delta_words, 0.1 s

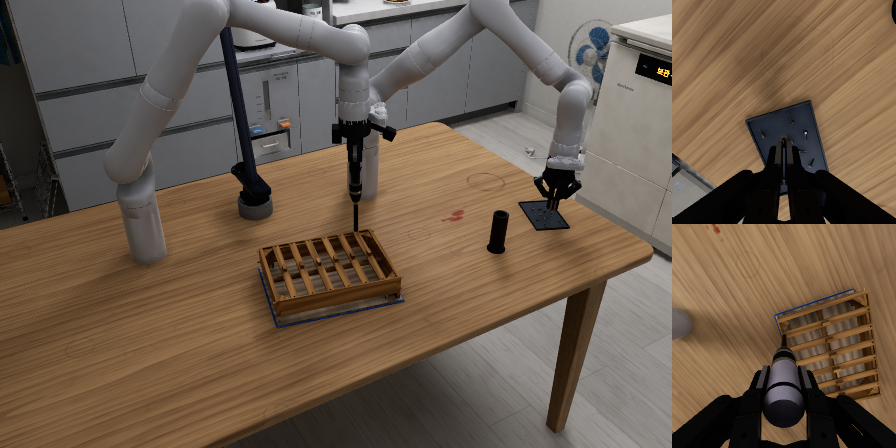R 38 706 1316, 2 100 0, -3 0 -100, 31. L 591 886 1457, 0 100 -1, -98 0 21, 2. Camera 955, -1 55 84, 100 1 0

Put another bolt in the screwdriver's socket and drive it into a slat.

R left 1 down 6 tipleft 1 close 10 L left 26 up 26 away 3 cw 2 tipleft 1 close 2
